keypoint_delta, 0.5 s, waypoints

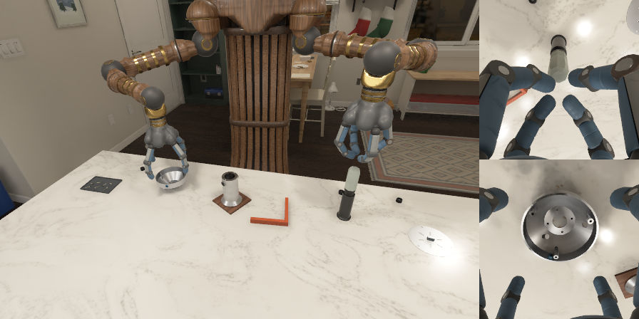R -325 562 888, 0 100 0, 86 0 -51, 165, tips 0 -92 179, 92 0 179, 0 92 179, -92 0 179. L 346 419 665, 0 100 0, 100 0 -1, 30, tips 0 29 172, 20 0 168, 0 -20 168, -20 0 168. Base. Camera 1434, -2 53 85, 100 5 0

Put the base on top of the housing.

R500499500505501497497501502t500500499i500500500m500500500r500500500 L499511499530500486470500516t500511507i521500510m500479510r479500510 B500500500
